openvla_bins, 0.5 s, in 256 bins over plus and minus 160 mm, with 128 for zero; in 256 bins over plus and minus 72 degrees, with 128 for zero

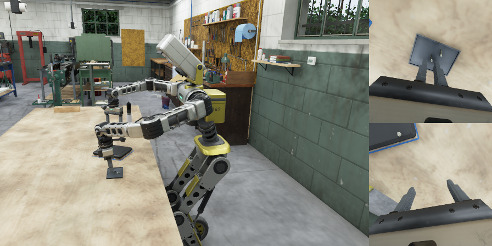R -456 10 1819, -2 96 29, -96 -10 27, 80. L -364 226 1386, 10 94 32, 33 27 -90, 17. Base. Camera 1395, 2 -96 -28

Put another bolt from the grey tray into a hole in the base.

128 128 128 128 128 128 185 129 132 129 128 127 127 40 128 128 128
